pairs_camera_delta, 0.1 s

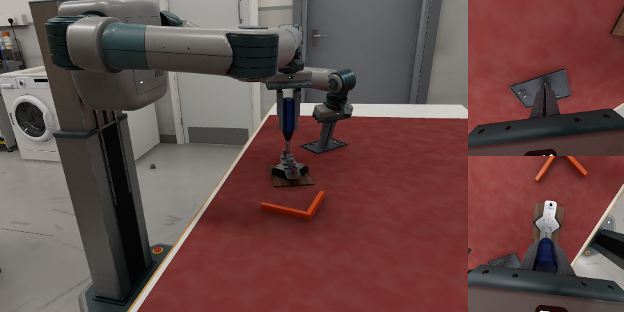R 168 -96 1087, 5 92 38, -100 6 -1, 34. L 334 -46 1302, -5 75 66, -95 17 -27, 3. Base. Camera 488, -6 -92 -38

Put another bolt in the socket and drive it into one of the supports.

R: position x=+0 y=+3 z=+1 rotation rx=-0.1 ry=+0.1 rz=+0.0 grip=-10 | L: position x=-7 y=-12 z=-14 rotation rx=-4.3 ry=+1.3 rz=+1.6 grip=-3 | base forward=+0 left=+0 turn_left=+0.0
